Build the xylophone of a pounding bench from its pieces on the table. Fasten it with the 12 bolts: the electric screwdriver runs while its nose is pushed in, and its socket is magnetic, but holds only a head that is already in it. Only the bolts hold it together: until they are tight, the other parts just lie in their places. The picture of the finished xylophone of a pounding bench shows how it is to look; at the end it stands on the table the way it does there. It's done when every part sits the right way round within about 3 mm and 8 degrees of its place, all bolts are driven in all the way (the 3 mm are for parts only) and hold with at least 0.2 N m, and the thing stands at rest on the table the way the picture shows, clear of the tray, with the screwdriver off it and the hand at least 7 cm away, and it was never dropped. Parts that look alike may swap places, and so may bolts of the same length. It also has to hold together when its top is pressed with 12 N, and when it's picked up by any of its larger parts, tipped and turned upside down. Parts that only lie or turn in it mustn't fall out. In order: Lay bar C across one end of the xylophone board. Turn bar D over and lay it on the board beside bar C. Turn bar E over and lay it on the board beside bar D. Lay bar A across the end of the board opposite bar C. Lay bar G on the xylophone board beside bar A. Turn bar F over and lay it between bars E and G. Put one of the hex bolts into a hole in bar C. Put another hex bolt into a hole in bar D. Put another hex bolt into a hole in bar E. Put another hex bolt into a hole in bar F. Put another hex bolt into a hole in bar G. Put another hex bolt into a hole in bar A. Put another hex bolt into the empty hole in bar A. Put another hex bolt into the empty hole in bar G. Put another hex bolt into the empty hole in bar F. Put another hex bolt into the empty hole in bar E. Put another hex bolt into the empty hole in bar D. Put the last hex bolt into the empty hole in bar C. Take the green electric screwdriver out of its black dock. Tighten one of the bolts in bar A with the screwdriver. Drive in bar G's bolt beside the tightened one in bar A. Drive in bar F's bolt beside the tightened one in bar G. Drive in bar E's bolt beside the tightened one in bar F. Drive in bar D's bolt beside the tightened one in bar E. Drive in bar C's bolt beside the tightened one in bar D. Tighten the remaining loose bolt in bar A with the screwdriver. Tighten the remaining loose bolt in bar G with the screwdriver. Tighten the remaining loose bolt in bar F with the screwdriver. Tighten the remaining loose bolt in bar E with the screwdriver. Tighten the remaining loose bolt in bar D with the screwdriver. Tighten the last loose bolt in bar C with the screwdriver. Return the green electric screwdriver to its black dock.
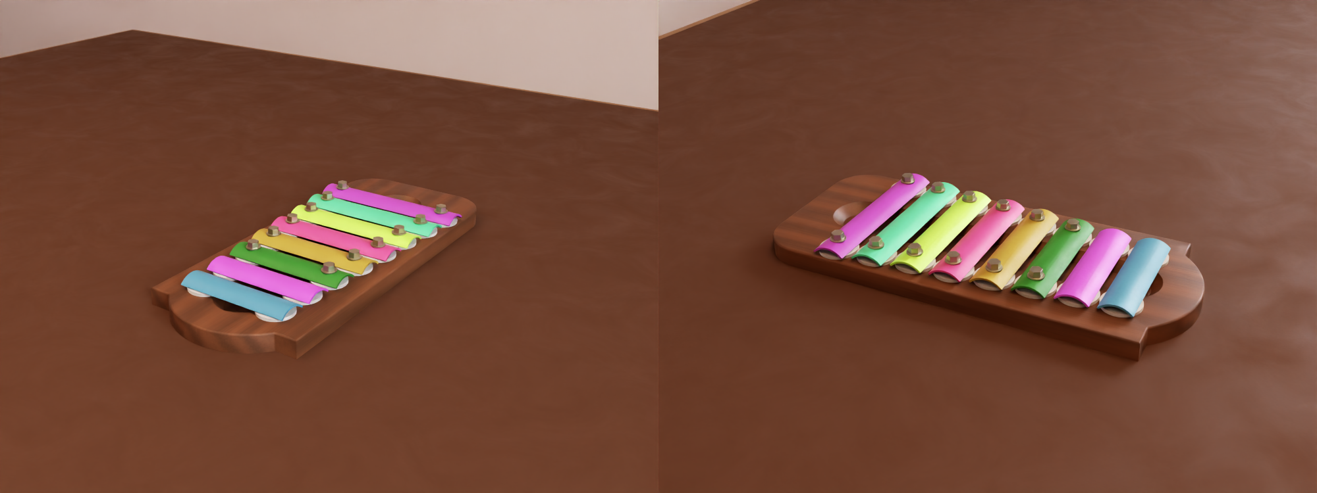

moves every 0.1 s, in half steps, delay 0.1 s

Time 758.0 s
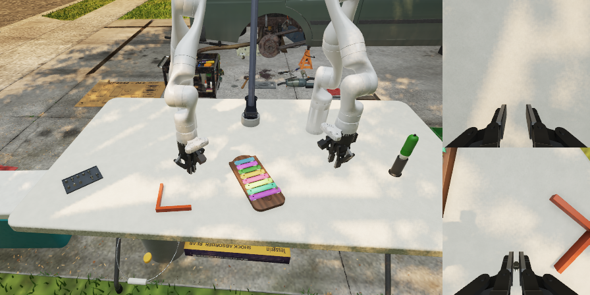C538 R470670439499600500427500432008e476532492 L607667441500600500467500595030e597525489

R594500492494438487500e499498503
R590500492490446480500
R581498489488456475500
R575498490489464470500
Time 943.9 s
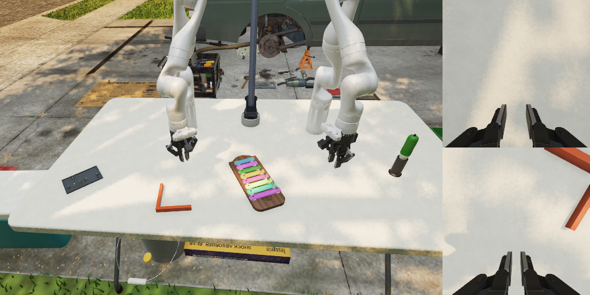C538 R457671458500600502409501460013e477528501 L607667441500600500467500595030e597525489

R424498499503564501500
R423500502503564501500
R426500503503564501500e490518465
R423500502503564501500
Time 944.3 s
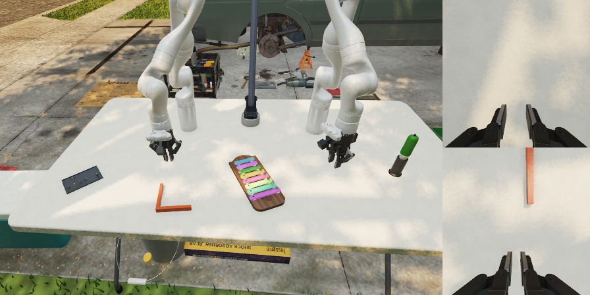C538 R441671458501600504400501506013e474530495 L607667441500600500467500595030e597525490

R425502501503564501500
R424502499502564499500
R425500501502564499500
R421498499502564499500
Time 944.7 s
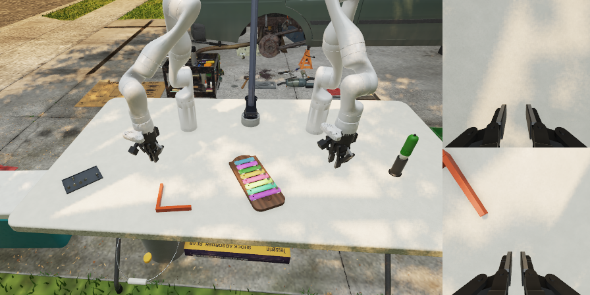C538 R427671459503600505411501546013e470535486 L607667441500600500467500595030e597525490

R424500499504564498500e465532452
R422502500502564499500
R425502501501564497500
R423502502501566497500
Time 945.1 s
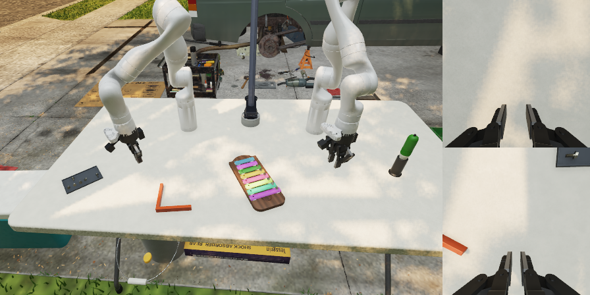C538 R409671459506600504447500585013e463541477 L607667441500600500467500595030e597525490

R424504499501564497500e451538459
R424506499501564497500
R424510499499564498500
R422512500499564498500
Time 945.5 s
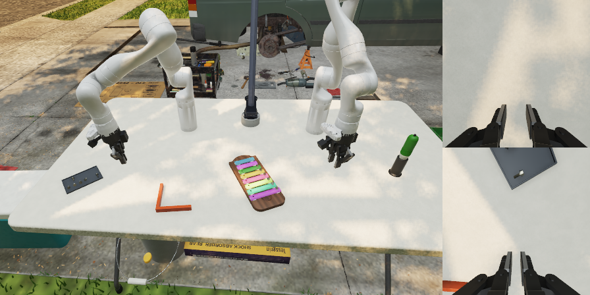C538 R393671458509600501491500600013e452548469 L607667441500600500467500595030e597525490

R425514501499564498500
R423516502499564498500e439544472
R425520501499564498500
R423524502499564498500
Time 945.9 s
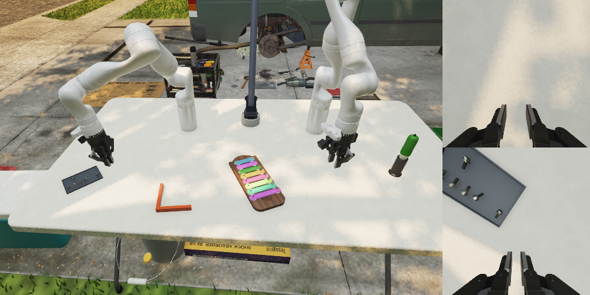C538 R376675459510599496538500593013e439556463 L607667441500600500467500595030e597525490

R429524501497560499500
R436522502497554499500
R453514501497540499500
R467510501497526499500e477522494
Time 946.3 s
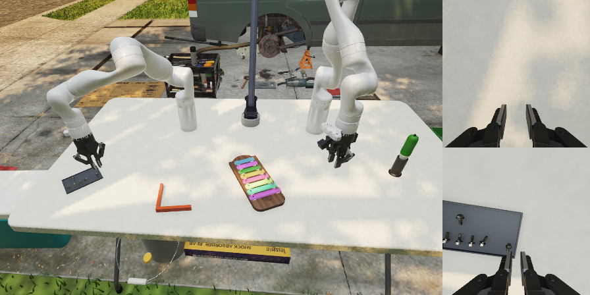C538 R364679459509599492569500572013e427565460 L607667441500600500467500595030e597525490

R483506497498514501500
hold
hold
hold
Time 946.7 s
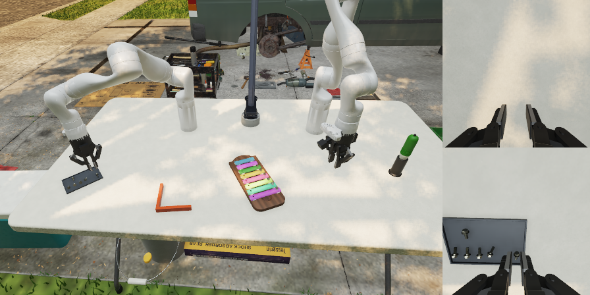C538 R359681459508599490578500562013e424568459 L607667441500600500467500595030e597525489

R500498500
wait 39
R500502500
R500510500
R502518499
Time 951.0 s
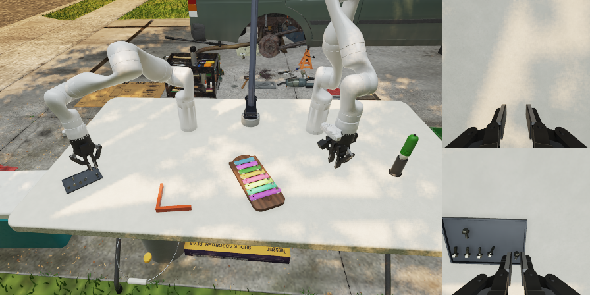C538 R359681459508599490578500562013e424568459 L607667441500600500467500595030e597525489

R502522499
R499520498
R498514501
R500508500
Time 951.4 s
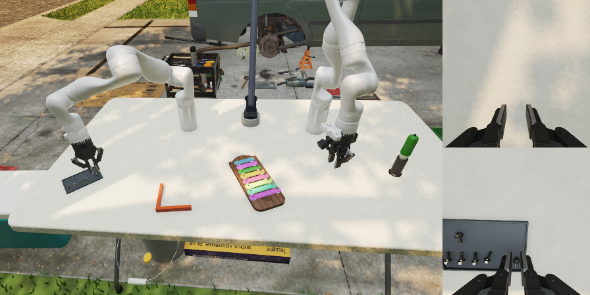C538 R359685459508599490578500562013e423570458 L607667441500600500467500595030e597525489

R500506500
R500508500
R500506500
R500506500
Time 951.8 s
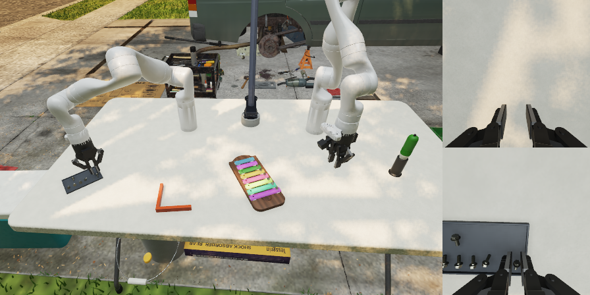C538 R359686459508599490578500562013e423571457 L607667441500600500467500595030e597525489

R500508500
R500508500
hold
hold
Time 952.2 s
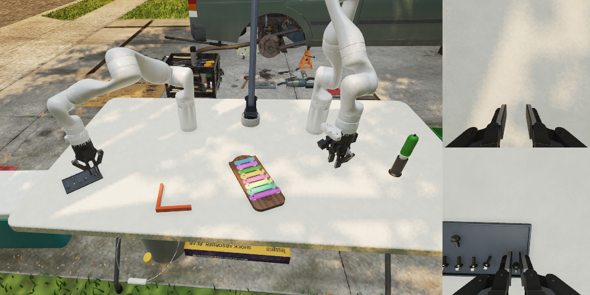C538 R359687458508599489578501562012e422572457 L607667441500600500467500595030e597525489

R504504503502500499494
hold
hold
hold
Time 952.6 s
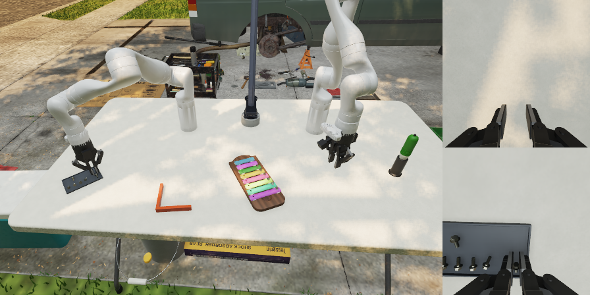C538 R359687458508599490578500562008e422572457 L607667441500600500467500595030e597525489

hold
R503504501499500498497
hold
hold
hold
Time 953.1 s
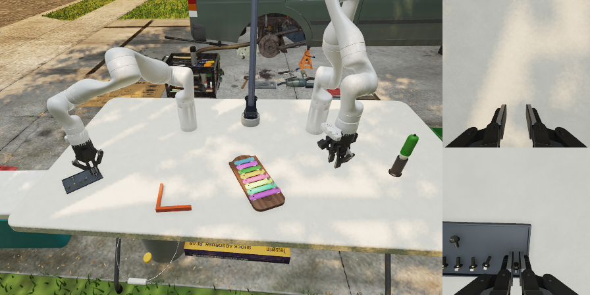C538 R359687458508599489578500562008e422572457 L607667441500600500467500595030e597525489

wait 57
R503500501
R503488501
R507474501500496500500
R522460500501480502500
R540458496501460502500
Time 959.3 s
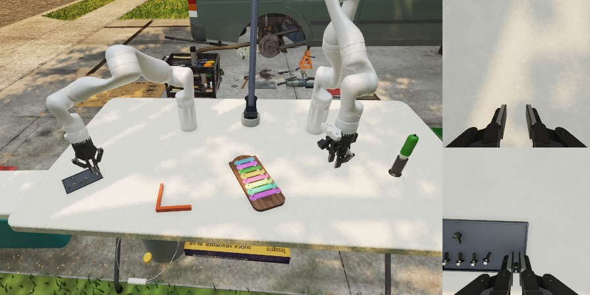C538 R360684459508599489577500564008e423570458 L607667441500600500467500595030e597525489

R558464496503446501500e551462508
R567470496503438501500
R572474496503434501500
R569474500502434504500
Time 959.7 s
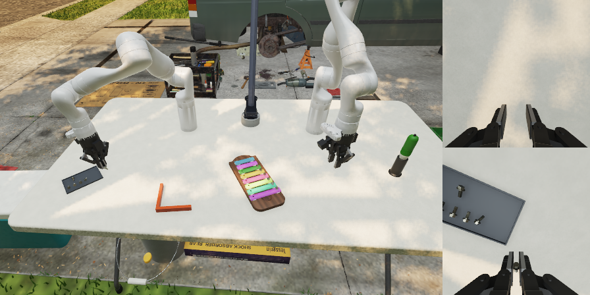C538 R370677458510599494550500586008e432561460 L607667441500600500467500595030e597525489

R570478497502434504500e562462518
R572480496501434502500
R570484497501434502500
R570486497501434502500
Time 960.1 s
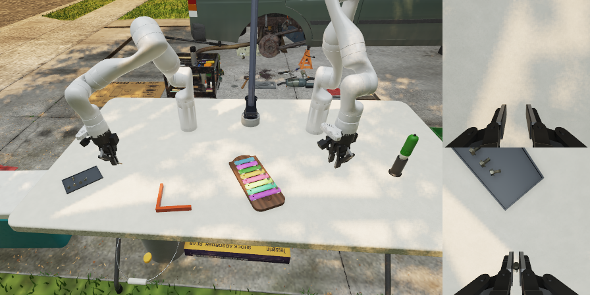C538 R387672457510600500498501600008e445553465 L607667441500600500467500595030e597525489

R572494496501432502500e556470528
R569496495499434503500
R569500495499434503500
R570498497499434503500
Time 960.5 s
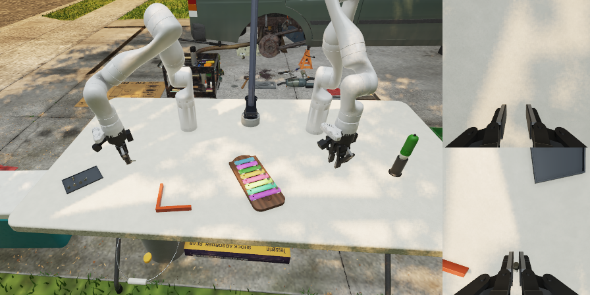C538 R402671457507600503451500587008e456545471 L607667441500600500467500595030e597525489

R572500498499434503500
R572500496498434501500e541474538
R570500497498434501500
R568500498498434501500
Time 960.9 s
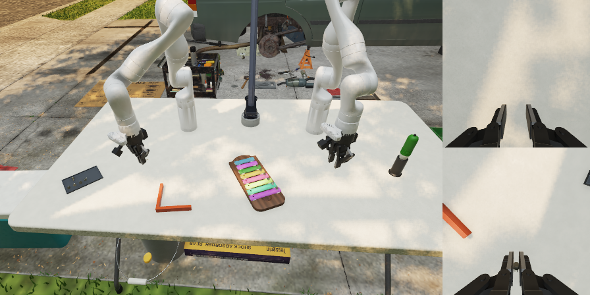C538 R417671456503600505416500554008e465539479 L607667441500600500467500595030e597525489

R570498497498434501500
R570498497498434501500
R570498497498434501500
R569500495497436499500e521484534
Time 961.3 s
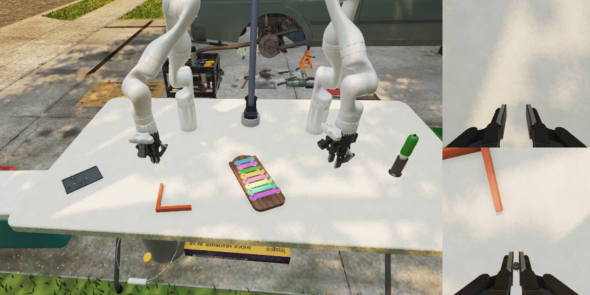C538 R431671456500600504400500508008e470533488 L607667441500600500467500595030e597525489

R569500495497436499500
R569500495497434499500
R572498496497434499500
R572500496497434499500
